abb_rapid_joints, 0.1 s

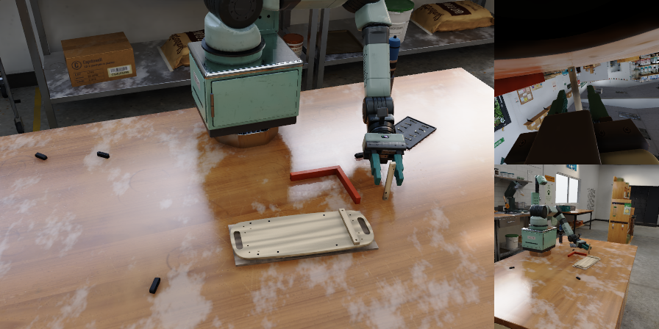R joints -98 89 -39 107 -66 33 -4, 386 236 814, 91 -33 -26, 34 94 0, 40. Camera 1178 -361 1541, -77 24 -59, 30 95 0
MoveAbsJ [-97.9,88.5,-39.4,107.1,-66.2,33.3,-4.1], vmax, fine, tool0;
g_MoveTo 40.3;

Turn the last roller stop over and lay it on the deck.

g_MoveTo 0.3;
